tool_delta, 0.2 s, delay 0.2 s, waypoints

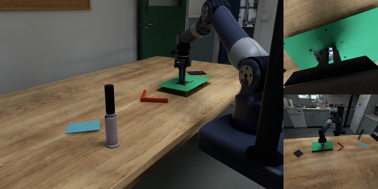R 227 370 1341, 0 100 0, 61 0 79, 16. Base. Camera 417, 0 33 95, 100 1 0

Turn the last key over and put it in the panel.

R500500501500500500505 B500500500
